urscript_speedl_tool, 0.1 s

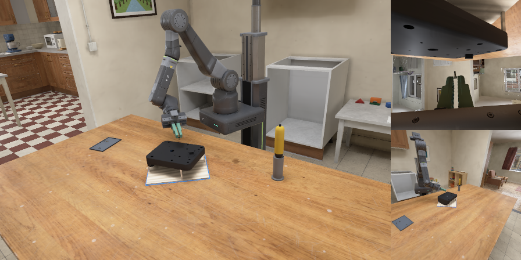R -111 486 1078, 24 37 -90, 96 5 28, 6. Base. Camera 630, -3 40 92, 100 8 0

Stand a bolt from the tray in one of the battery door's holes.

speedl(in_tool([-0.020, 0.117, 0.148, 0.46, -0.16, 0.35]), a=5)
rq_move(246)
set_base([0.000, 0.000, 0.00])
